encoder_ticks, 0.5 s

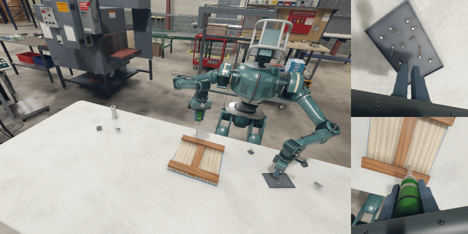R joints 76 58 -60 108 89 -110 18, 433 -285 1026, 0 0 -100, 50 -87 0, 31. L joints 56 39 -68 91 64 -90 115, 480 204 811, 0 1 -100, 92 -39 0, 8. Torso joints 391. Base. Camera 1264 -148 1595, -78 -27 -56, -35 94 4
2918,2703,1365,3273,3056,800,2254,31,2688,2495,1270,3087,2777,1029,3353,8,391,0,0,2048

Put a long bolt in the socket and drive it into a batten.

2918,2703,1366,3274,3057,800,2255,0,2665,2483,1262,3070,2758,1056,3355,9,391,0,0,2048
